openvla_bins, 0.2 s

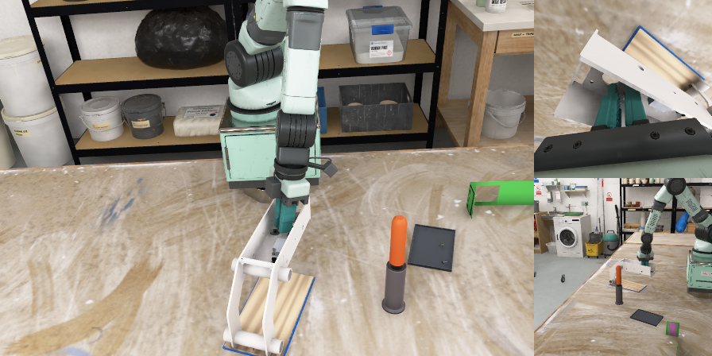R 36 99 1105, -9 88 47, 42 46 -78, 12. Camera 1579, -8 -84 -54

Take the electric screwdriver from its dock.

128 128 128 128 128 128 57
